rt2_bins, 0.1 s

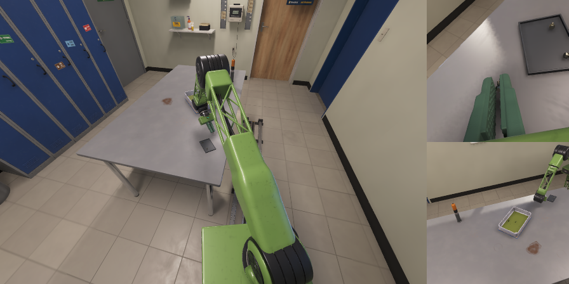R 802 134 29, -71 -38 -59, -48 88 0, 8. Base. Head -4 46. Camera 20 189 745, 69 -5 -72, -7 -100 0

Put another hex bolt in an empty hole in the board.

0 136 129 129 131 122 140 255 128 128 128 128 128
